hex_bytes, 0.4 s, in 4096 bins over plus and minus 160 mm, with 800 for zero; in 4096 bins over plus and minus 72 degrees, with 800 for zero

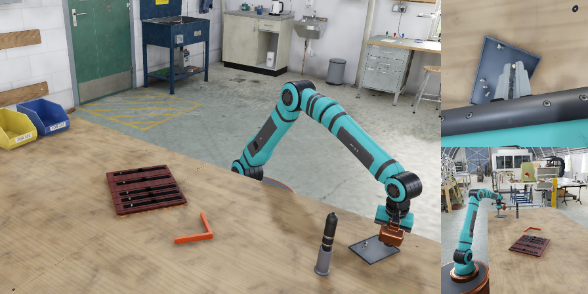R 605 827 1065, 5 99 9, 90 0 -44, 6. Base. Camera 858, 2 43 90, 100 -5 0

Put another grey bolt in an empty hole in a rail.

89584D81079F85CA68F80800800800
